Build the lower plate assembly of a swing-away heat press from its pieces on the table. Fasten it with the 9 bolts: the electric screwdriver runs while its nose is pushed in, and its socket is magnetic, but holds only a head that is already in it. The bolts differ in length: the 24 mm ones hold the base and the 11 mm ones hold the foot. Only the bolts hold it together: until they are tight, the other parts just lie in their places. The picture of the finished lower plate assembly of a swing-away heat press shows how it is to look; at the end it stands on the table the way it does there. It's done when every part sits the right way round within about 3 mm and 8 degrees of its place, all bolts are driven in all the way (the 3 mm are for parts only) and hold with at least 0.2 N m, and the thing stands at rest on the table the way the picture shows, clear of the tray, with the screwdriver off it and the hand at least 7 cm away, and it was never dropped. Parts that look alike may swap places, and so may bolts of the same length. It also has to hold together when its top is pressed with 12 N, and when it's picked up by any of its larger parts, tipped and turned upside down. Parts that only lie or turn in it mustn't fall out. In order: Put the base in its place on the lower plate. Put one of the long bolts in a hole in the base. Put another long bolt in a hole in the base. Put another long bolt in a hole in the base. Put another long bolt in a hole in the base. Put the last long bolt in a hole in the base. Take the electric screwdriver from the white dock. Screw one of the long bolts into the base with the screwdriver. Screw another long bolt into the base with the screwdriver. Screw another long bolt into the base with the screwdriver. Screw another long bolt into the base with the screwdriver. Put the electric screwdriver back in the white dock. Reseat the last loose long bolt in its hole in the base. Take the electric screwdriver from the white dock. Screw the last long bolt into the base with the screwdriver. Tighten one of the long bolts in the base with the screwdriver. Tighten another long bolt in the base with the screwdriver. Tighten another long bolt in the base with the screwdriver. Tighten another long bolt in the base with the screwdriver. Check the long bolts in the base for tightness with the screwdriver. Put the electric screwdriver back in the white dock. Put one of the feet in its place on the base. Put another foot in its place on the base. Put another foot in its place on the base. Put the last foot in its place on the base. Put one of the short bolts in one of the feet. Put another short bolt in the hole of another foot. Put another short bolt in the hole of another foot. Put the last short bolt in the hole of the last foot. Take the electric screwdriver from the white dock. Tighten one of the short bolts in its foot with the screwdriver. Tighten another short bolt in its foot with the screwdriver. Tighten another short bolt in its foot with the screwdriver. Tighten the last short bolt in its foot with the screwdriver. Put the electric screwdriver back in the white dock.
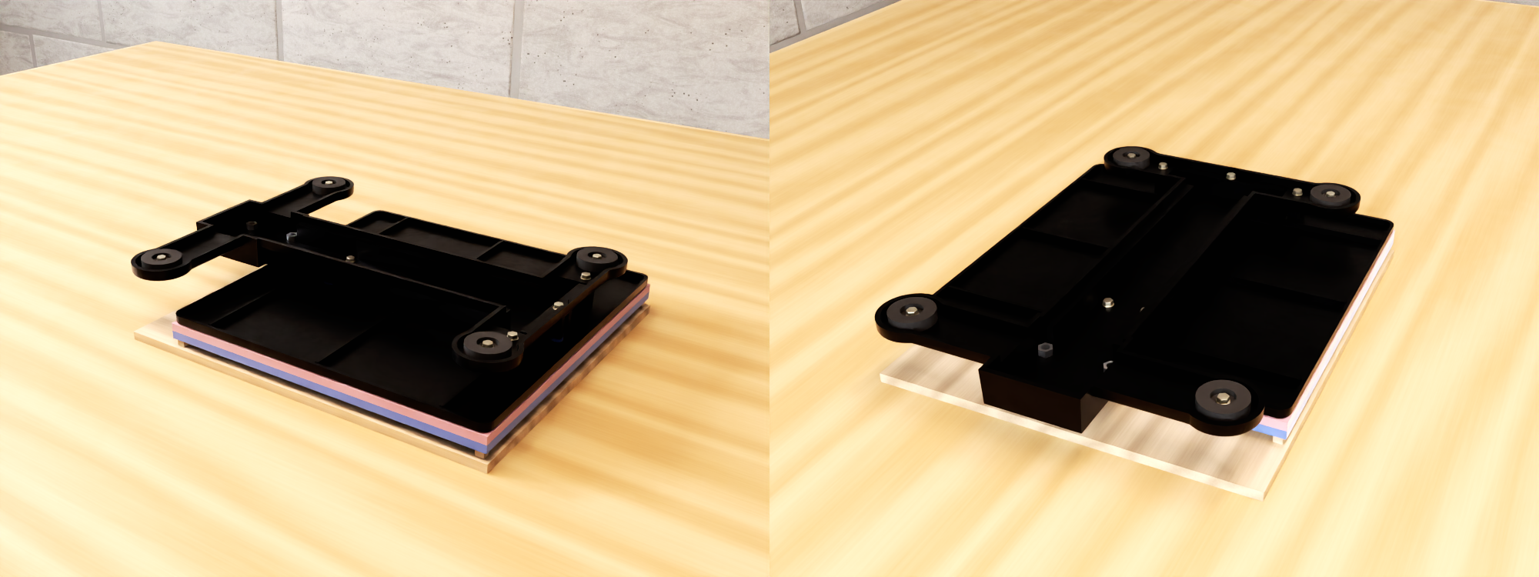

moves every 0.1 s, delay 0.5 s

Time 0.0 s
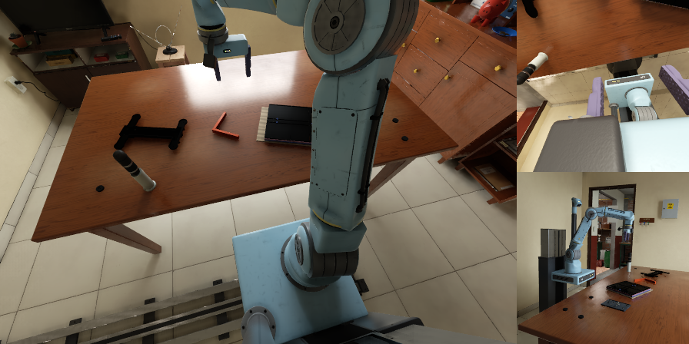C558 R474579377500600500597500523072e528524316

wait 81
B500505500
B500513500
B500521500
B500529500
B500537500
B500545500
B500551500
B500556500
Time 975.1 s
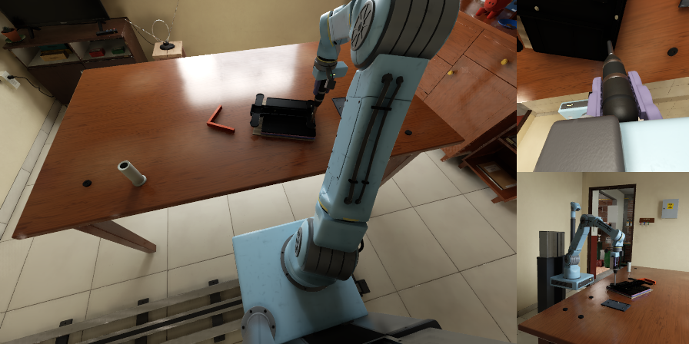C557 R553610404500600501597500523033e547530327

R501503500
hold
hold
hold
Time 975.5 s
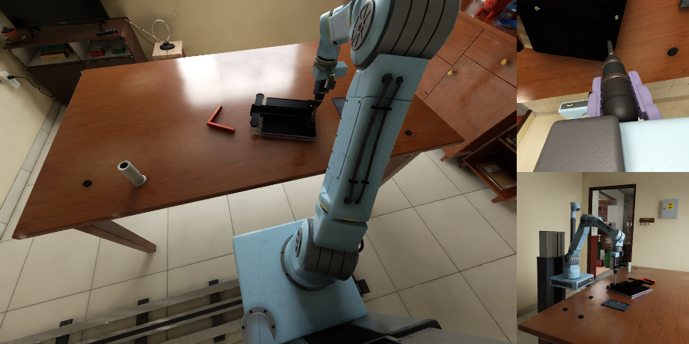C557 R553610404500600501597500523033e547530327

hold
hold
hold
hold
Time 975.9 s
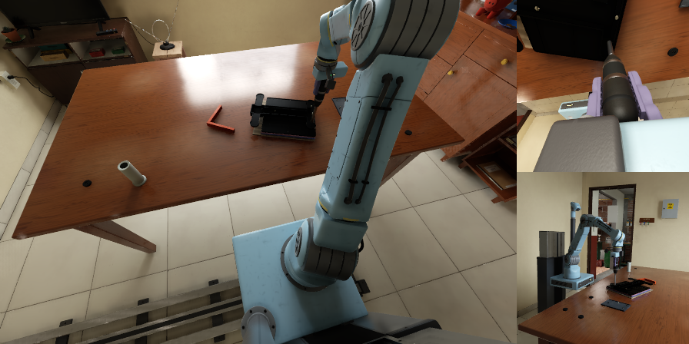C557 R553610404500600501597500523033e547530327

hold
hold
hold
hold
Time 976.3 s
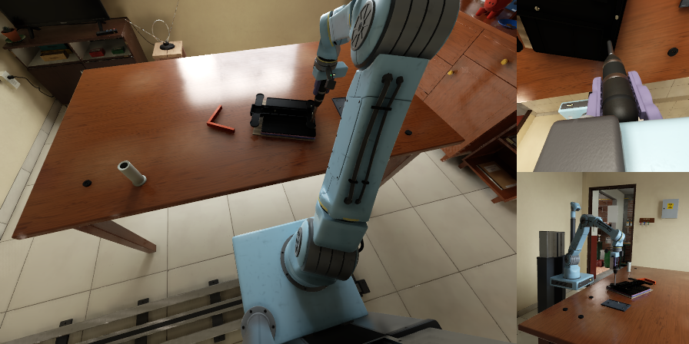C557 R553610404500600501597500523033e548530327

hold
hold
hold
hold
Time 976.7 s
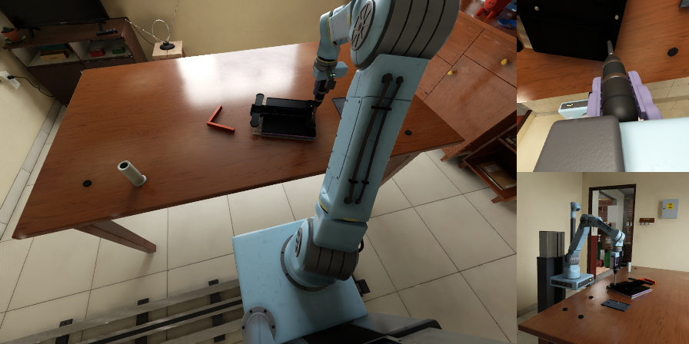C557 R553610404500600501597500523033e548530327

hold
hold
hold
hold
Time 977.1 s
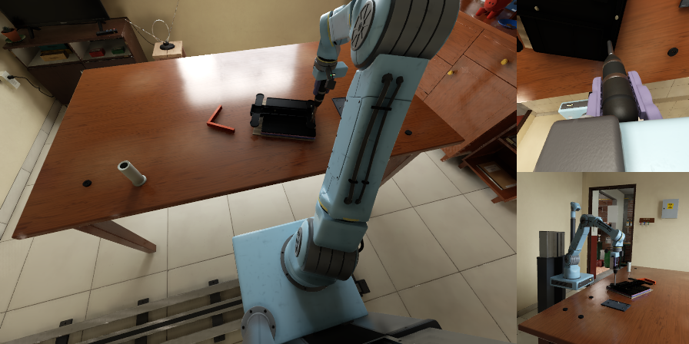C557 R553610404500600501597500523033e548530327

hold
hold
hold
hold
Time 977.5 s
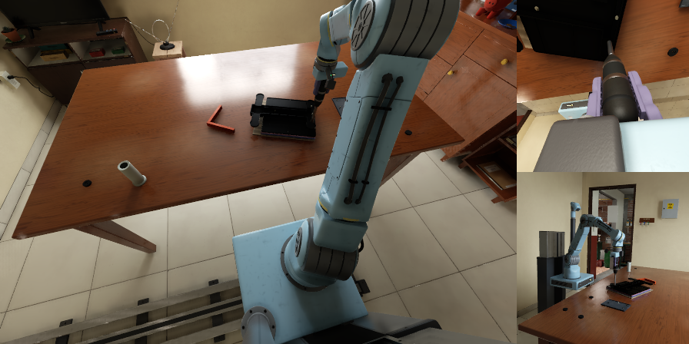C557 R553610404500600501597500523033e548530327

hold
hold
hold
hold
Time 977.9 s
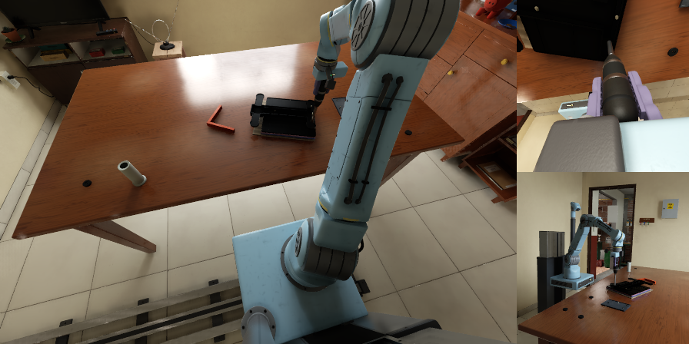C557 R553610404500600501597500523033e548530327

hold
hold
hold
hold
